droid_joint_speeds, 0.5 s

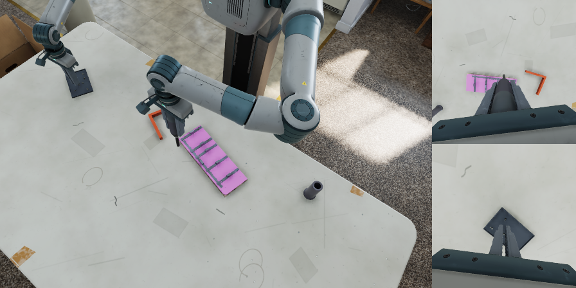R joints 51 61 -64 90 -108 81 21, 575 -486 50, 0 0 -100, 10 -100 0, 7. L joints 83 32 -78 108 -93 99 -105, 571 126 261, 0 0 -100, 0 -100 0, 37. Torso joints 752. Base. Camera 890 502 1056, -39 -26 -88, -60 80 3

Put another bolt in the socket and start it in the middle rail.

[-0.01, -0.01, 0.00, -0.03, 0.01, -0.02, -0.02, 0.93, 0.00, 0.00, 0.00, 0.00, 0.00, 0.00, 0.00, 1.00, 0.000, 0.000, 0.000, 0.000]
